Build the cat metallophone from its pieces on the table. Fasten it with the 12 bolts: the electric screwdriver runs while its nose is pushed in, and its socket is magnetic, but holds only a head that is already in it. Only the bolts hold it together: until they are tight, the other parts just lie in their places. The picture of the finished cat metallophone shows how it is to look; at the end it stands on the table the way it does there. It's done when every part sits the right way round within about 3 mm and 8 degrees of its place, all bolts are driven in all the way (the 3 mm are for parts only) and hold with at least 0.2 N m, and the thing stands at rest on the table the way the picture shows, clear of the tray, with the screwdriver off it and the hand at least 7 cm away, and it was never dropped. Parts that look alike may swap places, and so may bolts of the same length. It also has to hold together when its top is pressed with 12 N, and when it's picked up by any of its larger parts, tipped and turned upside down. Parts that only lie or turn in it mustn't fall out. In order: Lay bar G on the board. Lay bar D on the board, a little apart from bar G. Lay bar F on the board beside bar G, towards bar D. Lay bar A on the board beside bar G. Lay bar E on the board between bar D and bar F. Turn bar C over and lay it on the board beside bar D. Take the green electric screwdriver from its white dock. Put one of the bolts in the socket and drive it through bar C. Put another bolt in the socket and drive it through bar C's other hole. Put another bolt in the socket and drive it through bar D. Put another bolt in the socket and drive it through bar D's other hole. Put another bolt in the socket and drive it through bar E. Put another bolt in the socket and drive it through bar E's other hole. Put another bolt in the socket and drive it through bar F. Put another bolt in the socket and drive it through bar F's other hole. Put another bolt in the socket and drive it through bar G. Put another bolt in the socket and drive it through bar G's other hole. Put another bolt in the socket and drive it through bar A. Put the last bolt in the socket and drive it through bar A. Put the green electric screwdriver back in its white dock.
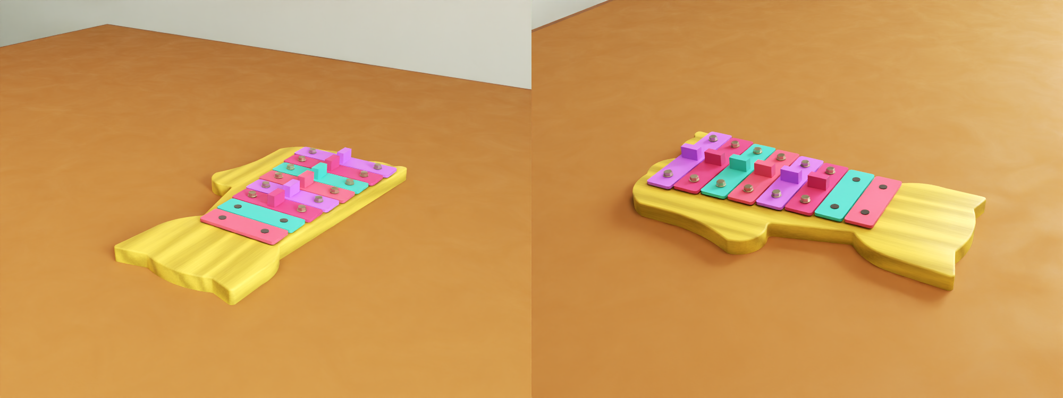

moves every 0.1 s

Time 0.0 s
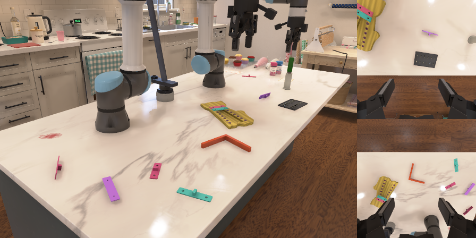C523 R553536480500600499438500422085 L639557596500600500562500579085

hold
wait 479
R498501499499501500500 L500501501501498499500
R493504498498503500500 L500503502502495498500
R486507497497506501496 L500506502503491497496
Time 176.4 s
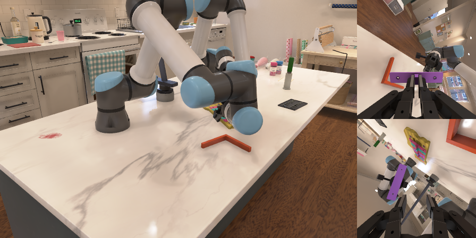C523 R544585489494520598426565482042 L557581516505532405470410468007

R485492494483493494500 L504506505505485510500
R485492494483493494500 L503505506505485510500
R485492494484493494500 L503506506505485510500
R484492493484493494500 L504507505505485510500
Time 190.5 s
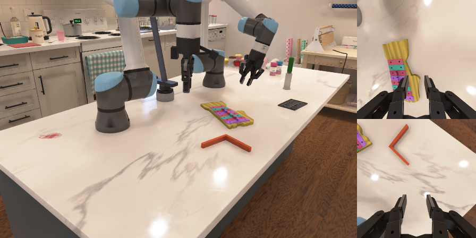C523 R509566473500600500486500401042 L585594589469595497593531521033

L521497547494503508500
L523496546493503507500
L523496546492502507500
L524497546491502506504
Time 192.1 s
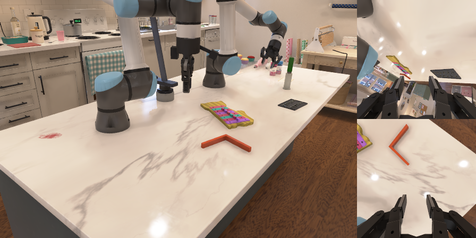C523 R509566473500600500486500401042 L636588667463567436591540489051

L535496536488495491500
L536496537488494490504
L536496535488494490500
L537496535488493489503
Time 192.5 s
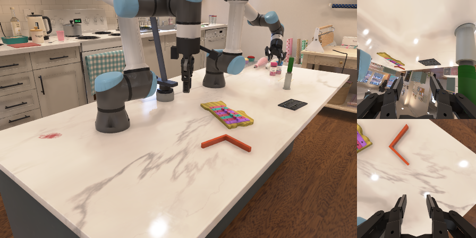C523 R509566473500600500486500401042 L652586683479559422597524491055

L537496536489493488500
L538498533489493488500
L539501525488492488500
L532507508490493491500
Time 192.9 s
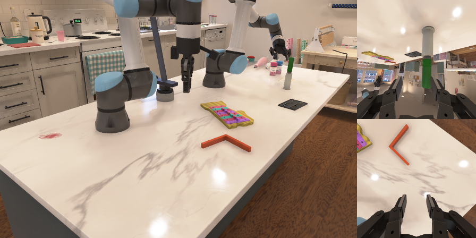C523 R509566473500600500486500401042 L668585697497547412600505500058

L517513484495496495500
L507513474498498498505
R500500500 L502509478
L500505487
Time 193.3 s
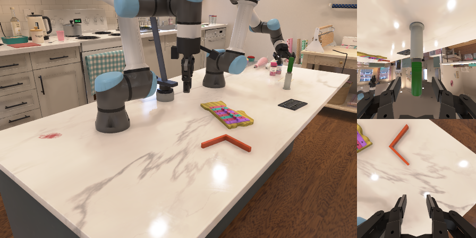C523 R509566473500600500486500401042 L673590690502542409600501503063

L500501494500500499497
R500500500
hold
hold
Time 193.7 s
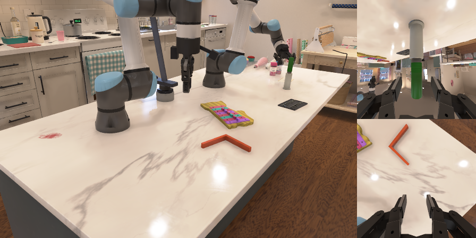C523 R509566473500600500486500401042 L673590688502542409600500503060

hold
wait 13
L500501498
L500503494
L501505489
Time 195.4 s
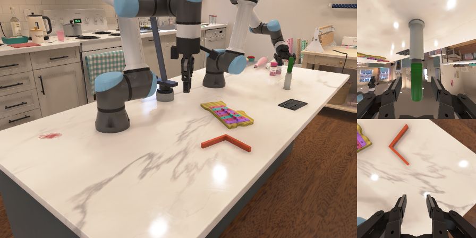C523 R509566473500600500486500401042 L673591686502542409600500503060

L501507484
L501508482500499500503
L501508482
L500507485501500500489
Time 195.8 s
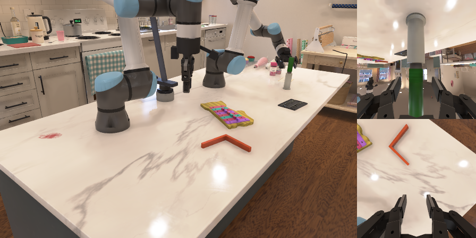C523 R509566473500600500486500401042 L674594679503542409600500503063

L499505489
L500503494
L500502497
hold
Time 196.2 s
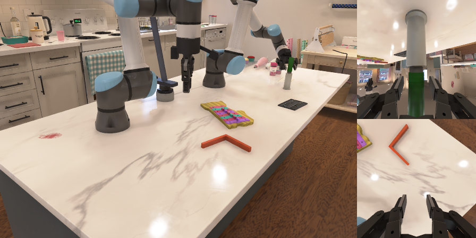C523 R509566473500600500486500401042 L674596676503543410600500503053

hold
L500500500500500500460
L500500500500500500460
L500500500500500500470
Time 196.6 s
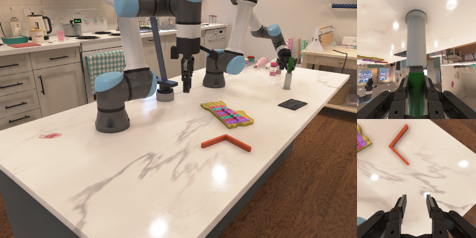C523 R509566473500600500486500401042 L674596676503543410600500503029

L500500500
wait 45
R502499501500501500500 L500497500
R506498505500503500500 L500491500
R512497511500505500500 L500482500
R520495518500507500500 L500472500
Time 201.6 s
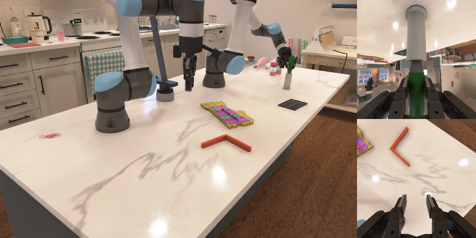C523 R512565475500600500481500402042 L674592676503543410600500503029

R528492524500510500505 L500465500
R534489527500512500500 L500463500
R537488529501513500503 L500463500
R538489531501514499500 L500462501
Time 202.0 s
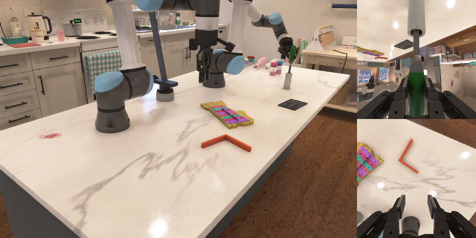C523 R526561487499600500465500406045 L674576676503543410600500503029

R538489532500515499500 L500461500
R537488531500514500500 L500459497
R538487531501514500503 L496462490
R538488530501514499500 L486475476499500500500
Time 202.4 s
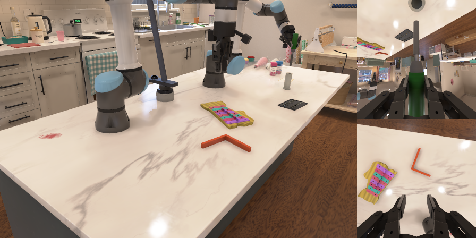C523 R542556500499600499445499416048 L673559674503544410600500503029

R539488531501514499500 L479489463
R539488531501514499500 L476500457499499500500
R538489531501514499500 L476506457
R539488531501514499500 L475506455500498500500
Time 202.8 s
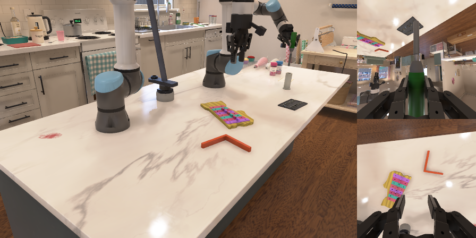C523 R557551513500600499430499428048 L664557659503542409600500504029

R538487530501514500503 L475505455
R536487530501514500500 L476505456
R537487530501514500500 L476505456500499500500
R539488530500514499500 L475504455
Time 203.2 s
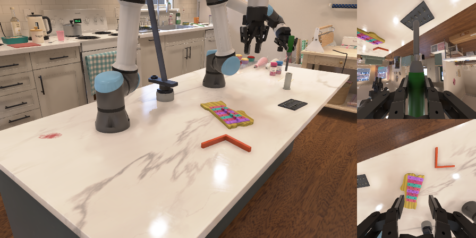C523 R576544528500600500415500448051 L653560636504543410600501505029

R538490529500514499503 L475505455500498500500
R538490531501514500500 L475506455
R538489531501514500500 L475506455499498499500
R537488530500514500500 L476505456499498499500
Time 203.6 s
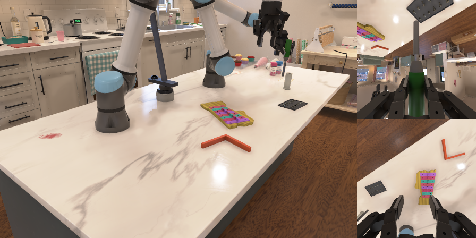C523 R592539542500600500405500467054 L642562616505543410600501506029

R536488529500513500500 L475504456
R533490526501512500500 L474504455
R526492520501509499505 L475504455498498499500
R519495514501507500500 L475506454
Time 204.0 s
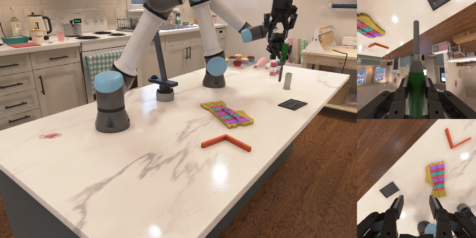C523 R606535554500600500401500485055 L631565596508544411600500509029

R512497509500504500500 L476506454
R506499503 L476505454498500500500
R502499500501500500497 L476505455
R501500499501500500500 L476507455499499500500
